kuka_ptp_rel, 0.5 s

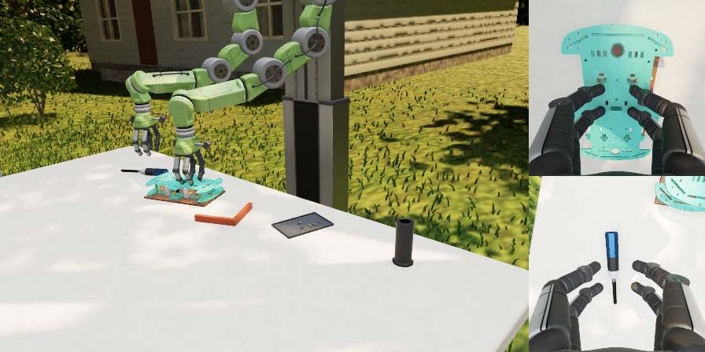R joints 14 -6 50 49 37 -114 -8, 501 -304 107, 0 0 -100, 86 52 0, 44, tips 18 -30 146, 18 30 146, -18 29 147, -18 -29 146. L joints -25 11 37 35 31 -99 -102, 514 -4 62, -1 0 -100, 93 38 0, 34, tips 18 25 146, 18 -25 147, -18 -25 146, -18 24 146. Torso joints 815. Base. Camera 1262 1208 550, -63 -70 -33, -73 68 -5

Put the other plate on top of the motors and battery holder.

R: GRIP(43.7)
L: PTP_REL {A1 0.00, A2 -0.05, A3 0.04, A4 0.03, A5 0.01, A6 -0.03, A7 0.01}
L: GRIP(10.5)
L: SET_thumb({thumb_x 0.0, thumb_y -11.6, thumb_z -2.0})
L: SET_index({index_x 0.0, index_y 15.1, index_z -3.9})
L: SET_middle({middle_x 0.0, middle_y 14.5, middle_z -3.1})
L: SET_ring({ring_x 0.0, ring_y -14.3, ring_z -3.2})
